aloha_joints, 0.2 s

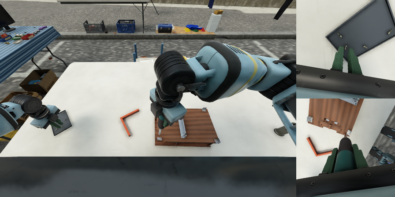R joints 107 23 -82 124 -88 98 -20, 334 -53 263, 1 -1 -100, -86 -51 0, 33. L joints 55 73 -56 91 75 -72 -83, 413 514 40, -1 0 -100, 99 -15 -1, 11. Torso joints 462. Base. Camera 154 0 613, 62 0 -78, 0 -100 0
[0.960, 1.272, -0.975, 1.582, 1.310, -1.263, -1.452, 0.10, 1.866, 0.406, -1.424, 2.168, -1.534, 1.708, -0.340, 0.30, 0.462, 0.000, 0.000, 0.000]

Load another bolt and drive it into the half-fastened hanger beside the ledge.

[0.960, 1.272, -0.975, 1.582, 1.310, -1.262, -1.452, 0.10, 1.860, 0.398, -1.431, 2.158, -1.544, 1.704, -0.344, 0.00, 0.462, 0.000, 0.000, 0.000]
